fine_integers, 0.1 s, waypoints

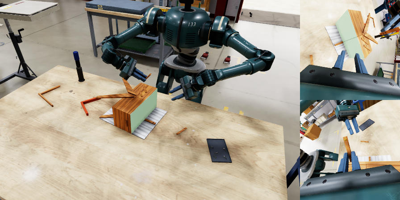R 482 -67 282, -28 78 -55, 95 14 -28, 10. L 478 98 220, 9 -75 -65, -62 -55 55, 30. Base. Camera 1320 350 860, -72 -33 -61, -42 91 1
48188,-6725,28179,-15578,-15533,-5032,1049,47766,9784,22045,22063,-7250,4542,2994,0,0,0

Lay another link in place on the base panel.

49468,-7778,26595,-15521,-18083,-4280,0,48407,11683,17995,24285,-7320,3601,2994,0,-4,1
